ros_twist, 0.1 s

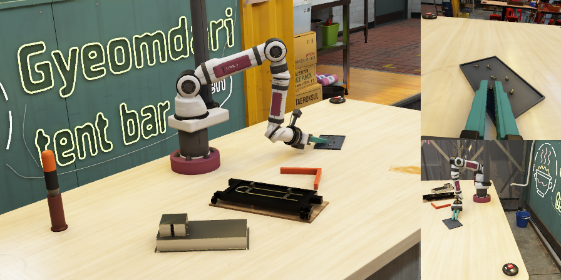R 207 428 16, 8 93 -36, 100 -8 0, 11. Camera 1545 -1274 748, -72 63 -31, 67 74 -7

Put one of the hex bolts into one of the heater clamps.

twist: {linear: {x: 0.000, y: 0.000, z: 0.000}, angular: {x: 0.00, y: 0.00, z: 0.00}}
gripper: {position: 0.008}
